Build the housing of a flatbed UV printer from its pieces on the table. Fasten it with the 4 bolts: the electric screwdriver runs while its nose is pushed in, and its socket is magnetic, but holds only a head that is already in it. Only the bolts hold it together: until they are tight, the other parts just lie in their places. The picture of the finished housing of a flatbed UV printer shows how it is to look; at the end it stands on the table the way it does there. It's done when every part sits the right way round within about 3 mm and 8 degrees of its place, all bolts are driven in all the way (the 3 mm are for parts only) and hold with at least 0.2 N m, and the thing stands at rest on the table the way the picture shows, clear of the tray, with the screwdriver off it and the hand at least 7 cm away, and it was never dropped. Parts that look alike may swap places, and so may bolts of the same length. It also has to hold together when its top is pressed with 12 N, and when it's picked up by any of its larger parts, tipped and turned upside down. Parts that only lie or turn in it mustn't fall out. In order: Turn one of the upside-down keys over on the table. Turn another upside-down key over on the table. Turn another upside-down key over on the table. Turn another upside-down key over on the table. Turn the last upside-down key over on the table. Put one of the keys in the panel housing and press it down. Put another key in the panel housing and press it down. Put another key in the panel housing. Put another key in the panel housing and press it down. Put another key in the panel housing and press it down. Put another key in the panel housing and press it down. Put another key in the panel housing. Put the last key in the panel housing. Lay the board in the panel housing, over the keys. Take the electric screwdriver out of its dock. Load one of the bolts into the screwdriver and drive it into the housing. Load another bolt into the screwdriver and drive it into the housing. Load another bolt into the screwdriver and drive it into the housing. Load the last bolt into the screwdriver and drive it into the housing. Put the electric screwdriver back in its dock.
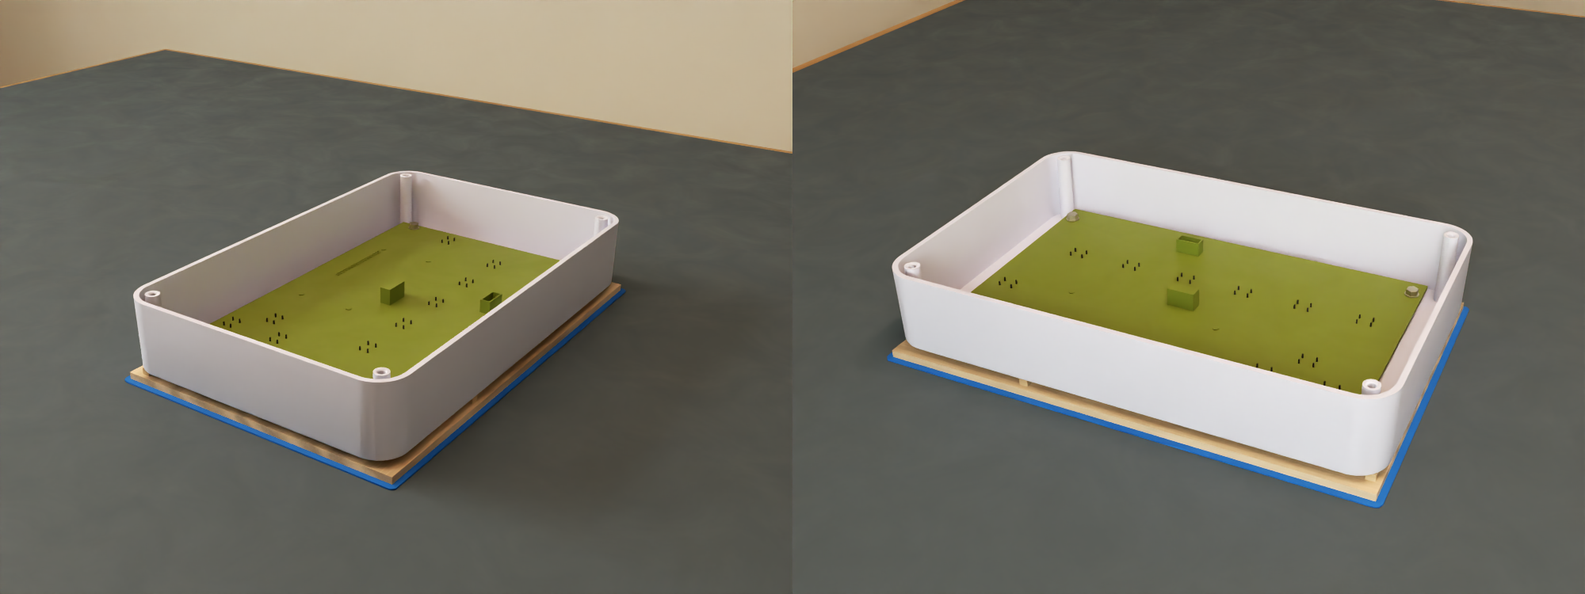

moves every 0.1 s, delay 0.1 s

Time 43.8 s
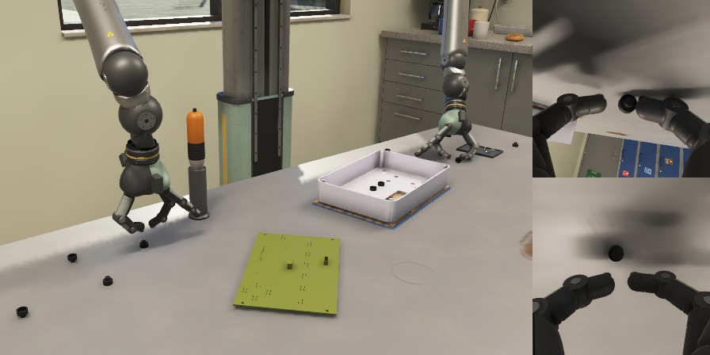C521 R442621490496600508575498566010t500485629i523603629m500513631r477603629e411505533 L636629623490578439599513500024t500522629i523397629m500480631r477399631e643499689

Lr500499499
Lr500499499
L500494500501500500500
L500488500502500500500
L501488500506500499500
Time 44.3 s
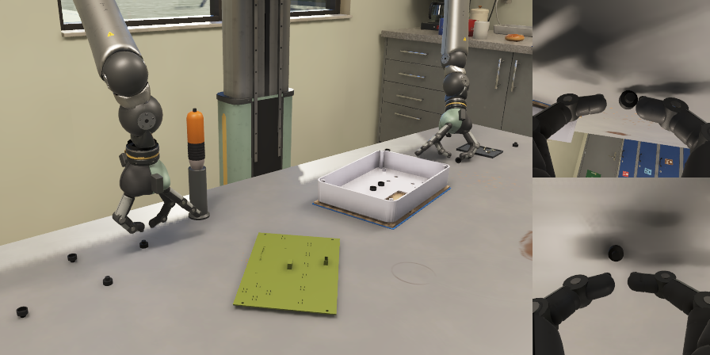C521 R442621490496600508575498566010t500485629i523603629m500513631r477603629e411505533 L636627623490579440599513500024t500522629i523397629m500480631r477399631e643497690

L501492498511501498500
L501495497514501497500
L501496497516501497500
L502496496517501497500
L502495496517501497500
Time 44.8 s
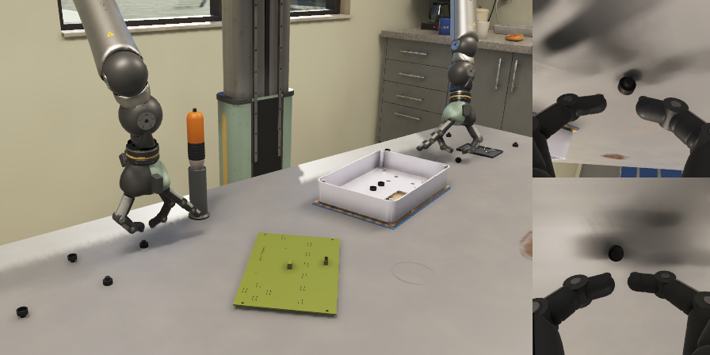C521 R442621490496600508575498566010t500485629i523603629m500513631r477603629e411505533 L637624622493592462600507501024t500522629i523397629m500480631r477399631e645492688

L502495496517501497500
L502496496517501497500
L502496496517501497500
L501497497516501497500
L501498497512501498500
